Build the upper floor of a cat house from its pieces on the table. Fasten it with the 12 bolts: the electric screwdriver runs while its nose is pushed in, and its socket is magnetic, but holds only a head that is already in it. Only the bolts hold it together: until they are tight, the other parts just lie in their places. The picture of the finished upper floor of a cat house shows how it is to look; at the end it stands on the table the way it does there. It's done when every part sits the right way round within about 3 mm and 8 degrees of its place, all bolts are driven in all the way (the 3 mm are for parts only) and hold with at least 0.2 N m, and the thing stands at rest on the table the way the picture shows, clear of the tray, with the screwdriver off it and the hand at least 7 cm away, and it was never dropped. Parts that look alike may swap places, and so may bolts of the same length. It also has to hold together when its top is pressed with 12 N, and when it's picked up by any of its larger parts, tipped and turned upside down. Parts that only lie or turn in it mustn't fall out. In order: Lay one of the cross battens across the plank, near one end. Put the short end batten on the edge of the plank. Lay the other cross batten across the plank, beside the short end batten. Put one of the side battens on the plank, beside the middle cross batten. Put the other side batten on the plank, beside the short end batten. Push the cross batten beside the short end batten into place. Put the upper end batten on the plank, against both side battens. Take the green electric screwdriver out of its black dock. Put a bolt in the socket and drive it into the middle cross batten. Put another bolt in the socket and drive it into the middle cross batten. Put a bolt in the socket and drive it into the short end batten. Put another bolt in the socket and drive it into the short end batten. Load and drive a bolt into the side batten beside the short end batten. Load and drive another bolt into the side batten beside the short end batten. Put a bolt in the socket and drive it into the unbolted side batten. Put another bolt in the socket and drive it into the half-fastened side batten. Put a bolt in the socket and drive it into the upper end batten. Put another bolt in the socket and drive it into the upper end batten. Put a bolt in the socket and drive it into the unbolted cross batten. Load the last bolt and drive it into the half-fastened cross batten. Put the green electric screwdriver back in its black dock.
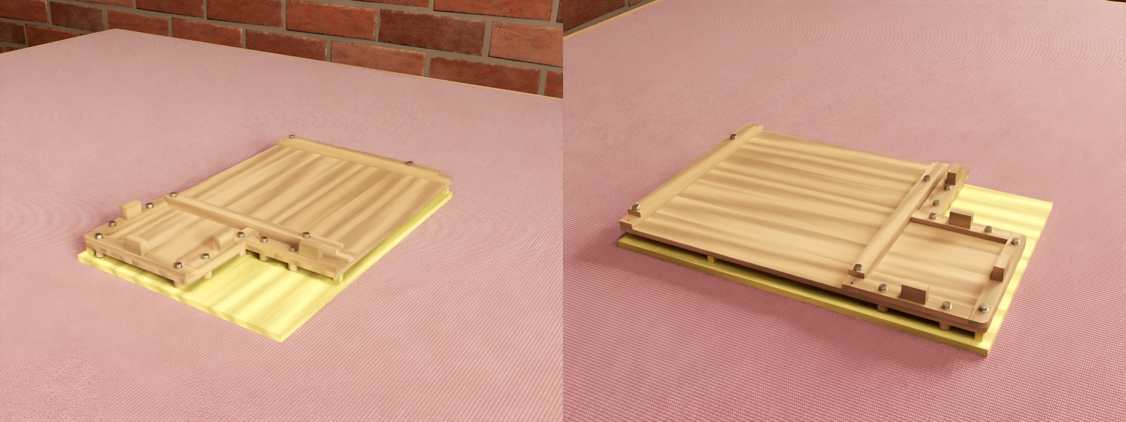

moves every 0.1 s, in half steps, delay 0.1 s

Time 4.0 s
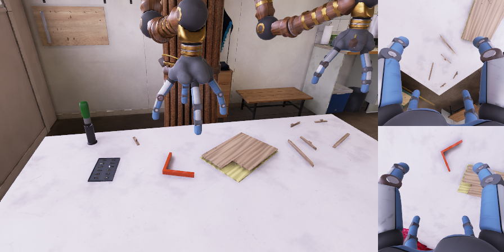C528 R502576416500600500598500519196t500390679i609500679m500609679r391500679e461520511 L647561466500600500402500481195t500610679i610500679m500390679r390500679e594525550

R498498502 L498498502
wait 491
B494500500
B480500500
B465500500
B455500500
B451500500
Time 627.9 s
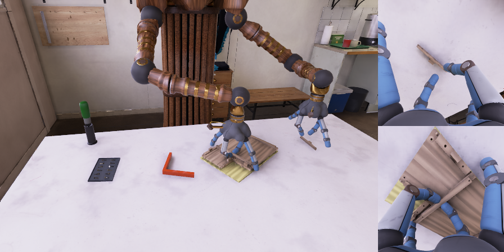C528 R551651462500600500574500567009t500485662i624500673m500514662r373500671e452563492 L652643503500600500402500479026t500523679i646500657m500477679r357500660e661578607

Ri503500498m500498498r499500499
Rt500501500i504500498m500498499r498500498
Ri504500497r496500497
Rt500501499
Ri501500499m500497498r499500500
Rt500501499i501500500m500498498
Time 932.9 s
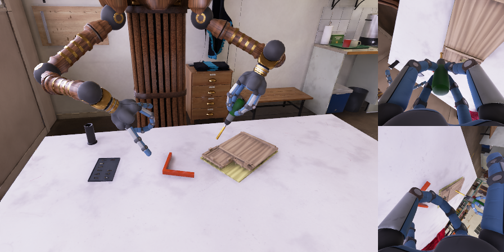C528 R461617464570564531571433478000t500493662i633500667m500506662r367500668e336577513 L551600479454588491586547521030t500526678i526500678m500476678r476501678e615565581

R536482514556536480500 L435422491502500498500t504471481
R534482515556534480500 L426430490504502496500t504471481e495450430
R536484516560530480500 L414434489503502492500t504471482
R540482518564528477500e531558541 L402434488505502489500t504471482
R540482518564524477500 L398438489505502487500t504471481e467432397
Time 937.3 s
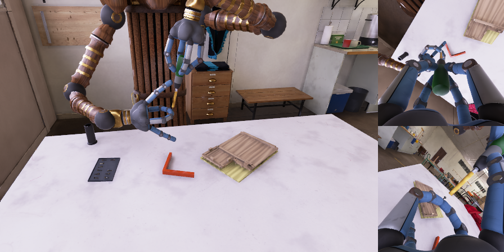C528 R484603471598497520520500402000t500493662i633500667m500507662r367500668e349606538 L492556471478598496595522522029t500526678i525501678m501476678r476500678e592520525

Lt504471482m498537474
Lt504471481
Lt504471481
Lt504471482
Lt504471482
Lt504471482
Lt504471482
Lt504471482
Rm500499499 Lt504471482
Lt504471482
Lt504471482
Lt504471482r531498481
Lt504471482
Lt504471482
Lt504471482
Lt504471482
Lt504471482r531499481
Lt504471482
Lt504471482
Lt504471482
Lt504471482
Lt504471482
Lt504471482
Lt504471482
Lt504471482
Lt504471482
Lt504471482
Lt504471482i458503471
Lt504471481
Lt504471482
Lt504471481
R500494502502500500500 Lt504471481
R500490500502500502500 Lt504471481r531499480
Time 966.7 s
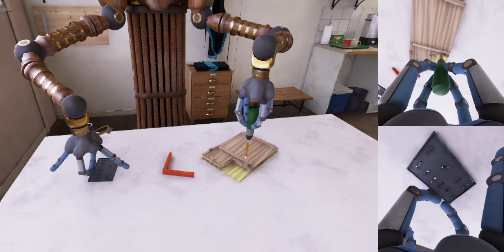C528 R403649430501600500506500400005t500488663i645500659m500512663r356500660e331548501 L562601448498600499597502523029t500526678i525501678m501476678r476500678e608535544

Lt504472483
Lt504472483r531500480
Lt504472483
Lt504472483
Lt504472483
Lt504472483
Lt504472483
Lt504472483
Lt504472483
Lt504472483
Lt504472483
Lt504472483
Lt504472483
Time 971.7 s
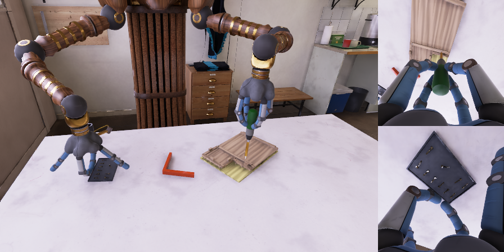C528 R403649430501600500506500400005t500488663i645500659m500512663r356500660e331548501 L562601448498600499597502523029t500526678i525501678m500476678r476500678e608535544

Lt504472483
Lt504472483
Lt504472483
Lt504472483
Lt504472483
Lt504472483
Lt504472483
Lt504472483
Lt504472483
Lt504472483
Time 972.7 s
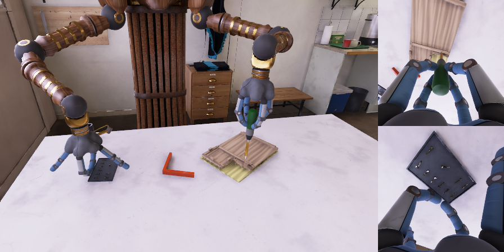C528 R403649430501600500506500400005t500488663i645500659m500512663r356500660e331548501 L562601448498600499597502523029t500526678i525501678m500476678r476500678e608535544

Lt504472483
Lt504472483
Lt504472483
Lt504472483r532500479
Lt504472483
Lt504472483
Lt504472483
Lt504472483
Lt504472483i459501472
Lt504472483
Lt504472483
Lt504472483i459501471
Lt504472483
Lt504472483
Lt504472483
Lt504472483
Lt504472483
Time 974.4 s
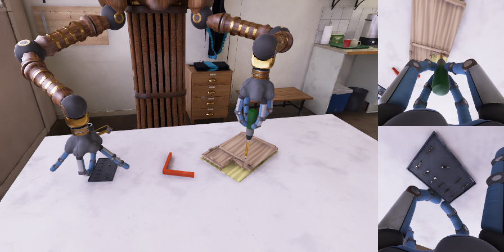C528 R403649430501600500506500400005t500488663i645500659m500512663r356500660e331548501 L562601448498600499597502523029t500526678i525501678m500476678r476500678e608535544

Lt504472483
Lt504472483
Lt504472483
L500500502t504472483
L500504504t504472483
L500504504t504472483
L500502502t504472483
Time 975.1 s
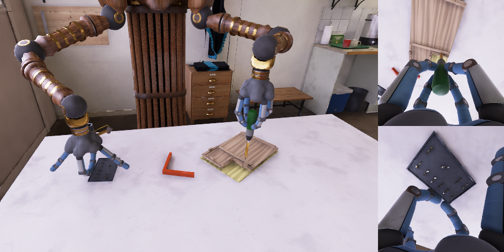C528 R403649430501600500506500400005t500488663i645500659m500512663r356500660e331548501 L562601448498600499597502523029t500526678i525501678m500476678r476500678e607535544

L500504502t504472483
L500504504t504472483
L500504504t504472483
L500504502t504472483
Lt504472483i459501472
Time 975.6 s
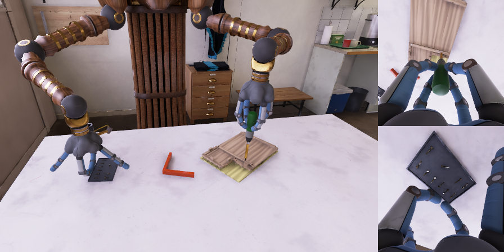C528 R403649430501600500506500400005t500488663i645500659m500512663r356500660e331548501 L562604449498600499597502523029t500525678i525501678m500476678r476500678e607537545

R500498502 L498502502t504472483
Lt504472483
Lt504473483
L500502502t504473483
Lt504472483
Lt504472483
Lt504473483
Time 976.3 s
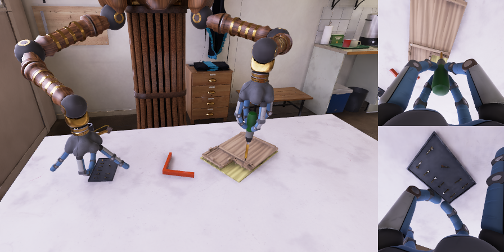C528 R403649430501600500506500400005t500488663i645500659m500512663r356500660e331548501 L562604448498600499597502523029t500525678i525501678m500476678r476500678e607537544

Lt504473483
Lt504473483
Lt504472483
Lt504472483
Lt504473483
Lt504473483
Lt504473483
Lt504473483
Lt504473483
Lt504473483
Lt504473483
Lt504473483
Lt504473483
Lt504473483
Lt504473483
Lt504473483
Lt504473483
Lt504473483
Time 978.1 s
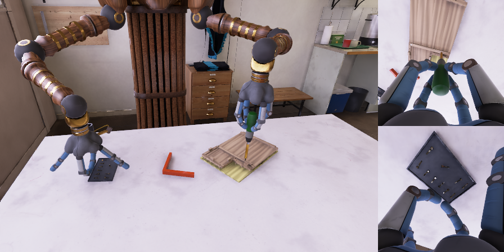C528 R403649430501600500506500400005t500488663i645500659m500512663r356500660e331548501 L562604448498600499597502523029t500526678i525501678m501476678r476500678e607537544

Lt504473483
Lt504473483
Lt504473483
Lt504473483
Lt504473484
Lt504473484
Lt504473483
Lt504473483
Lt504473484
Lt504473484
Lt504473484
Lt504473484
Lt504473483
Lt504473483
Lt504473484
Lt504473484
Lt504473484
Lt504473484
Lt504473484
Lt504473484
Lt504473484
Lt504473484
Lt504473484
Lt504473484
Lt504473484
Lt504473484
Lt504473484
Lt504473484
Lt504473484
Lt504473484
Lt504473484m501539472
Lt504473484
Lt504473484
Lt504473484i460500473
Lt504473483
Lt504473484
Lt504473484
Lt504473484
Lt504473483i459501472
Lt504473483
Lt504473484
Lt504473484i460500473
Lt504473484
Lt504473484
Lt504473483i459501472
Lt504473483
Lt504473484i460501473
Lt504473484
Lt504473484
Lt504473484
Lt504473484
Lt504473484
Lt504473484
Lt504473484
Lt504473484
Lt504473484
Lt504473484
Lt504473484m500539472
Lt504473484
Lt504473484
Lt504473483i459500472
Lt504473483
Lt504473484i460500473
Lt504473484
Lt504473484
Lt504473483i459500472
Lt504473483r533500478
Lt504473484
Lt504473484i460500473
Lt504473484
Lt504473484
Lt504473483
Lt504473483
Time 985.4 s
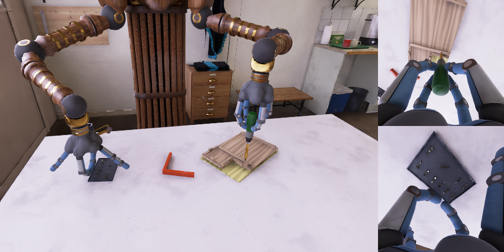C528 R403649430501600500506500400005t500488663i645500659m500512663r356500660e331548501 L562604448498600499597502523029t500525678i525501678m501476678r476500678e607537544

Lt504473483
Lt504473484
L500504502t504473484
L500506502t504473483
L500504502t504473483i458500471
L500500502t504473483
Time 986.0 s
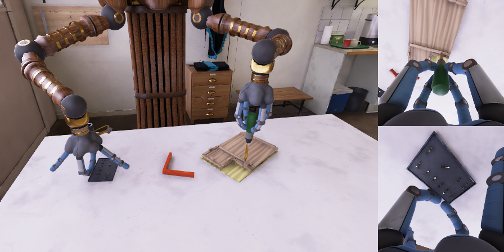C528 R403649430501600500506500400005t500488663i645500659m500512663r356500660e331548501 L562605448498600500597502523029t500526678i525501678m501476678r476500678e607537544

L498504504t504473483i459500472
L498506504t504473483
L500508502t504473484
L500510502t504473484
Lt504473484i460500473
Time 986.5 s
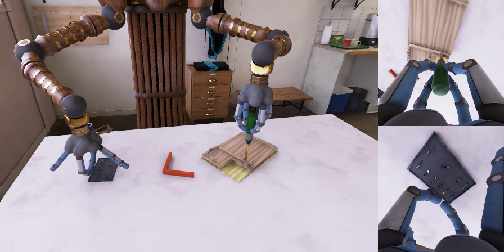C528 R403649430501600500506500400005t500488663i645500659m500512663r356500660e331548501 L562606449498600499597502523029t500525678i525500678m501476678r476500678e607538545

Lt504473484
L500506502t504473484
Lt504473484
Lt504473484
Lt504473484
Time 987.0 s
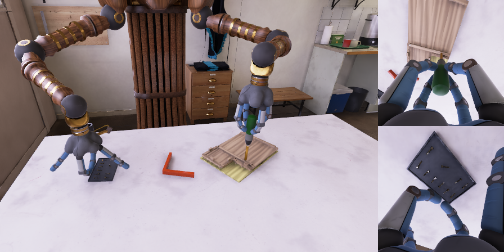C528 R403649430501600500506500400005t500488663i645500659m500512663r356500660e331548501 L562607448498600499597502523029t500525678i525500678m501476678r476500678e607539545

Lt504473484
Lt504473484
Lt504473484e466604498
L500506502t504473484
R504504502 Lt504473484
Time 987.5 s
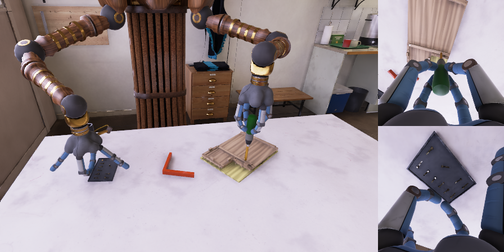C528 R402649430501600500506500400005t500488663i645500659m500512663r356500660e331548501 L562607448498600499597502522029t500525678i525501678m501476678r476500678e605545545

R508510503 Lt504473484
R509514505 Lt504473484
R506514503 L498506502t504473484
R502512502 L498508502t504473484
R502510502 Lt504473484
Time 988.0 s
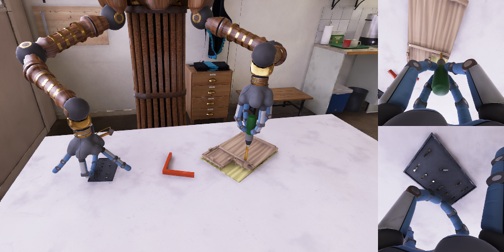C528 R404652430501600500506500400005t500488663i645500659m500512663r356500660e332551500 L562607448498600499597502523029t500525678i525501678m501476678r476500678e603552545

R502508502 Lt504473484
R502506502 Lt504473484
R502504502 L500508504t504473484
R506500501 Lt504473484
R508498501 Lt504473484
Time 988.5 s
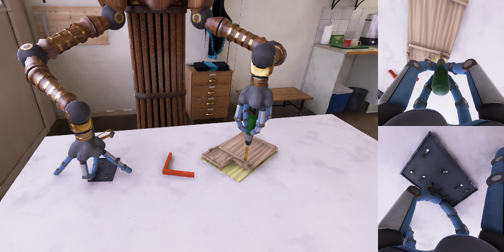C528 R405655430501600500506500400005t500488663i645500659m500512663r356500660e333552500 L562608448498600499597502523029t500525678i525501678m501476678r476500678e603552545

R506498503 Lt504473484
R506498503 Lt504473483
L498508502t504473483
R504498502 Lt504473484
R502500502 Lt504473484
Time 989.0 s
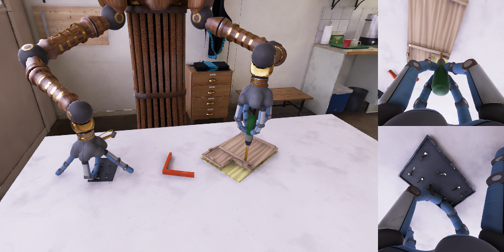C528 R406655431501600500506500400005t500488663i645500659m500512663r356500660e334552500 L562608448498600499597502523029t500525678i525501678m501476678r476500678e603552545

Lt504473484
R500498502 Lt504473484
L500508502t504473484
Lt504473484
R500500502 Lt504473484
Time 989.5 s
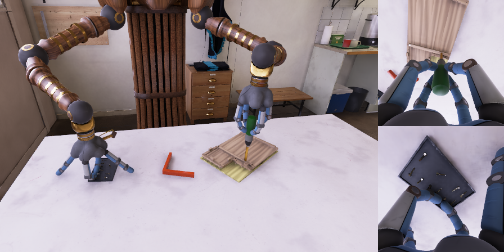C528 R406655431501600500506500400005t500488663i645500659m500512663r356500660e334553500 L562608448498600499597502523029t500525678i525501678m501476678r476500678e603552545

R500502502t500502500m500498500r498500498 Lt504473484
R500502502t500505500m500495500 Lt504473484
Lt504473484
Rt500504500m500496500 Lt504473484
Rt500501499i501500499m500497498r498500498 L498508502t504473484
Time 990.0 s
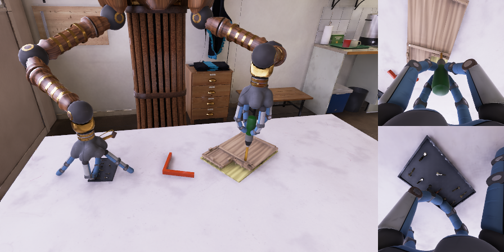C528 R406655431501600500506500400000t500492662i645500659m500509662r357500660e334553500 L563608448498600499597502523029t500525678i525501678m501476678r476500678e603552545

Rt500502498i498500502m500495497r501500500 Lt504473484
Ri496500504m500495496r503500502 Lt504473484
Rt500504497i494500505m500495496r503500503 Lt504473484
Ri493500505m500494496r503500502 Lt504473484
R500502502t500505497i493500505m500493495r504500503 Lt504473484
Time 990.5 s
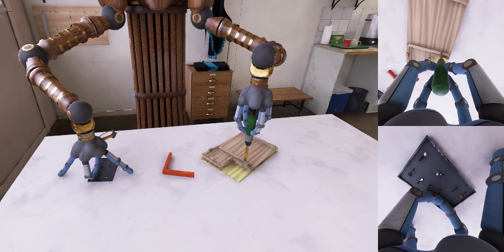C528 R406655431501600500506500400000t500493662i640500663m500508662r363500665e334553500 L562608448498600499597502523029t500525678i525501678m501476678r476500678e603552545

Ri492500506r506500504 L500508504t504473484
Ri492500505r508500506 Lt504473484
Ri492500505 L498508502t504473483
Ri493500505m500492494 Lt504473483i459500472
Rt500504497i492500505m500493495r506500504 Lt504473484
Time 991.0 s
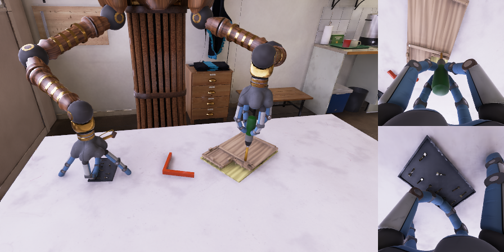C528 R406655431501600500506500400000t500493662i633500668m500508663r365500667e334553500 L563608448498600499597502523029t500525678i525501678m501476678r476500678e603552545

R500502502t500502498i493500505m500495497r505500503 Lt504473484i460500473
R500500504i498500502r503500502 Lt504473483
R500494502m499496497r501500501e505492493 Lt504473484
R500486502i501500499m499497498r499500499 Lt504473484
R500478502t500502499i504500497r497500497 L500508502t504473483
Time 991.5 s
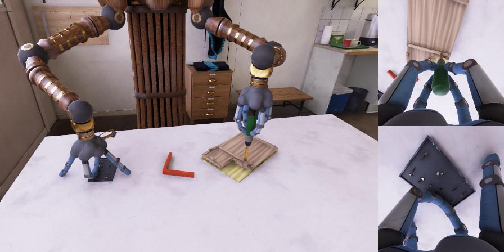C528 R406654431500600500506500400000t500493662i630500670m500507662r369500670e334551500 L562609448498600499597502523029t500525678i525501678m501476678r476500678e603552545

R500474504i506500496m500498498r495500496 Lt504473484
R500476502t500501499i507500495r493500495 Lt504473484
R502482500r492500494 Lt504473484
R502490500i503500497 Lt504473483i457501470
Ri502500498r494500495 L498508502t504473483i457507467m509539472r535493478
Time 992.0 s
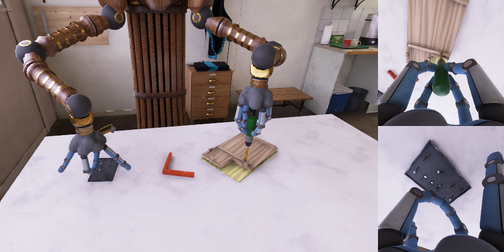C528 R406649431501600500506500400000t500493662i635500667m500508662r369500670e333549500 L563609448498600499597502523029t500526678i524498678m497476678r475503678e603552545

Ri501500499 Lt503473484i459511469m514538473r536489478
Ri497500502 Lt503474485i463516470m520538473r536484478
Rr494500495 L498508504t503474484i468516476r536484477
Lt502473484i467516476m518538473
Lt502473483i463513474r535487478
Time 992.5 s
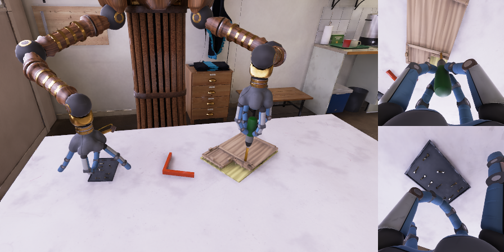C528 R406648431501600500506500400000t500493662i634500667m500508662r368500669e333549500 L563609448499600499597502523029t500526678i522496678m494477677r474505678e603552545

Lt503472483m506538472r531491479
Rr493500495 Lt503473483i457503472m499538473r528496481
Lt503473484i456500472m495538473r527499482
Lt504473483i455499471m494538473r526500482
Lt504473483m493538473r526501482
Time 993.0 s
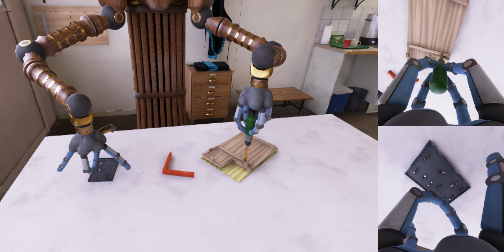C528 R406648431501600500506500400000t500493662i633500668m500508662r366500667e333549500 L562609449498600500597502523028t500525678i529505679m509477677r481496676e603552545

Lt504473484i456499471
Lt504473483m494538473r526501482
Lt504473483i456499471
Lt504473484m495538473
Lt504473484r528500482
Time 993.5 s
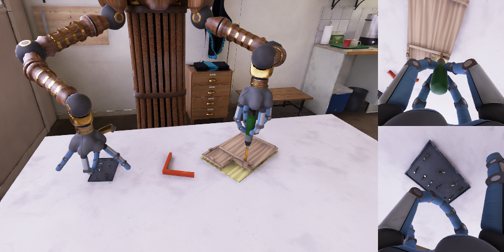C528 R406648431501600500506500400000t500493662i633500668m500508662r361500664e333549500 L562609448498600500597502523029t500526678i528503679m506477677r479498676e603552545

Lt504473484
Lt504473483i457499472m496538473r528501482
Lt504473483
Lt504472483m496538473
Lt504472483
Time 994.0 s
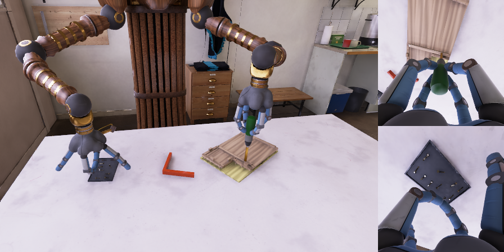C528 R406648431501600500506500400000t500493662i633500668m500508662r361500664e333549500 L562609448498600500597502523029t500526678i528502679m504477677r479499677e603552545

Lt504472483
Lt504472483
Lt504472483
Lt504472483m497538473r529501481
Lt504472483
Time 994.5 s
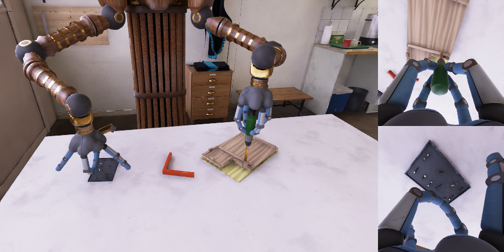C528 R406648431501600500506500400000t500493662i633500668m500508662r361500664e333549500 L562609448498600500597502523029t500526678i527501679m503477677r478500677e603552545

Lt504472483
Lt504472483
Lt504472483
Lt504472483
Lt504472483i458501472
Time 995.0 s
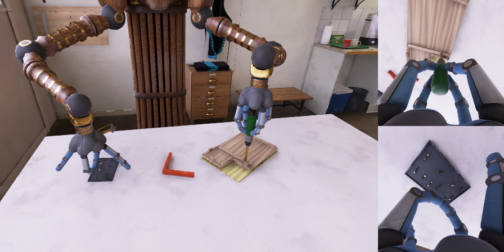C528 R406648431501600500506500400000t500493662i633500668m500508662r361500664e333549500 L562609448498600499597502523030t500526678i527500678m501477678r477501677e603552545

Lt504472483
Lt504472483
Lt504472483r530498482
Lt504472483i458502472
Lt504472483
Lt504472483i458503472r530498481
Lt504472483
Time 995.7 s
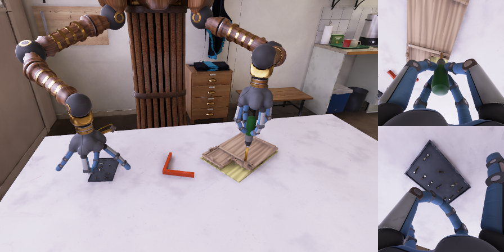C528 R406648431501600500506500400000t500493662i633500668m500508662r361500664e333549500 L562609448498600499597502523030t500526678i526500678m500476678r477501677e603552545

Lt504472483
Lt504472483
Lt504472483r530497482
Lt504472483i458504472
Lt504472483m501538473
Lt504472483
Lt504472483
Lt504472483
Lt504472483
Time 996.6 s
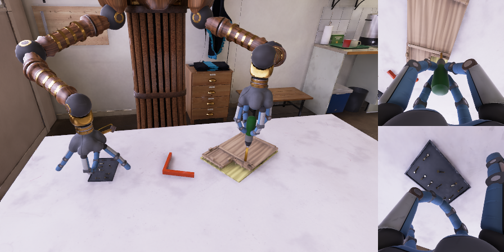C528 R406648431501600500506500400000t500493662i633500668m500508662r361500664e333549500 L562609448498600499597502523030t500526678i526500678m501476678r477501677e603552545

Lt504472483i458503471
Lt504472483r529497482
Lt504472483
Lt504472483
Lt504472483
Lt504472483
Lt504472483
Lt504472483m499538473
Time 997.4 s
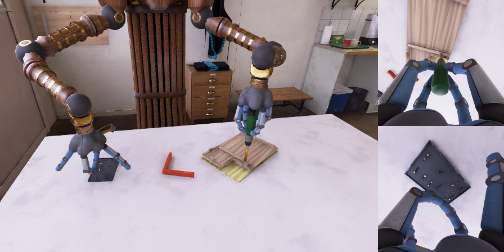C528 R406648431501600500506500400000t500493662i633500668m500508662r361500664e333549500 L562609448498600499597502523030t500526678i526501678m501476678r477500677e603552545

Lt504472483
Lt504472483
Lt504472482r529498482
R506492503m499498499 Lt504472482
R513484507 L498506504t504472483
R528468513 L503502506500500502500t504472483
R545450521m500498499e514478480 L511500507499500506500t504472483
R558440530504498496500 L521500508498500514500t504472482
R564438535507498487500 L531500509496500521500t504472482
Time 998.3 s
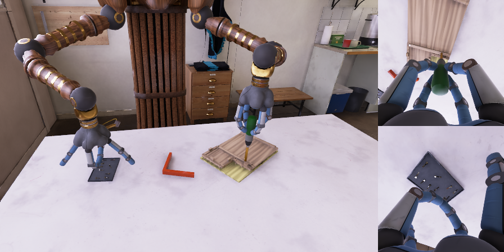C528 R412642433501600500506500400000t500493662i633500668m500507663r361500664e333546498 L563608449496600499597504523030t500526678i526501678m501476678r477500677e604553546

R571444541511496473500e497510506 L541504510495500527500t504472482
R575452544514494460500 L547508511493500533500t504472482
R575462544517492450500 L548510513493500533500t504471482
R575472544518492442500e490580541 L548514515493498531500t504471482e506528536
R575474544517494438500 L542514514495498529500t504471482
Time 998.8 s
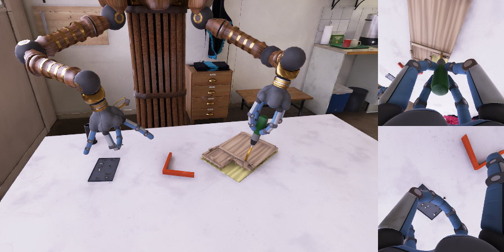C528 R433627445529595511512508401000t500493662i633500668m500507663r361500664e331551502 L574609451470595494593530522030t500526678i526501678m501476678r477500677e607560557

R575470544516494438500 L533510511497500525500t504471482
R579470544511496436500e516606557 L523500508496500517500t504472482
R581472544509498437500 L513488505497500508500t504472482
R581472544509500437500 L500470504t504472482
R581472544507502437500e554618569 L492456503t504471482
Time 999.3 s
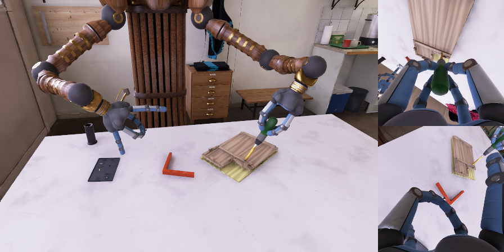C528 R457618457574563524522510403000t500493662i633500668m500507663r361500664e333577517 L581610452452587490585549521030t500526678i526501678m502477678r477500677e608565563

R577474540506506439500e553602567 L478444504t504471482
R570478537504508441500e560592568 L461434508t504472482
R562480534504508447500e563580564 L447426514t504472482r529499482
R556476532503506455500 L433426517502500500500t504472482
R543476526502506466500 L423432518504500498500t504471482e500478482
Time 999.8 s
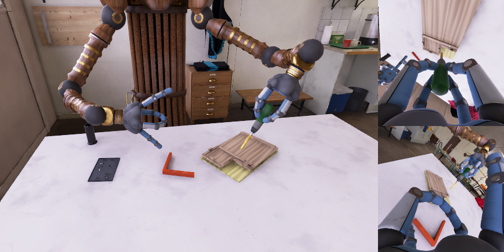C528 R479609467597513522522503402000t500493662i633500668m500507663r361500664e347604535 L573595454453588490585548521030t500526678i526501678m502477678r477500677e610560562

R526480515502504480500 L413442517504502496500t504472482
R511486509499502492500e526518513 L407450516504504496500t504472482e493480469
R502490504 L403456516505502493500t504472482
R500492504500500498500m501498499 L403458518505502491500t504471482i457502470m498538473
L404458520503502494500t504472482e486474459
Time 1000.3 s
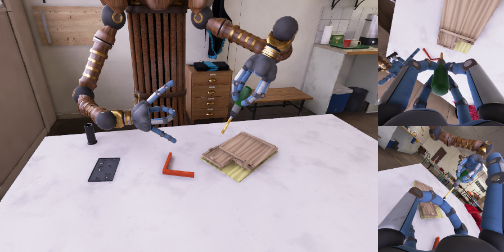C528 R486603471598497519519500402000t500493662i633500668m500507663r361500664e357612543 L550580459458590493588543522029t500526678i526501678m502477678r477500677e609555556

R498498502t500502499 L406460524503500494500t504472482i457501470
L410458526503500492500t504472482
L410458524501502492500t504471482e479462452
Rm500498498 L410458520501502492500t504471482e487430453
L406458520501500492500t504471482e482422448
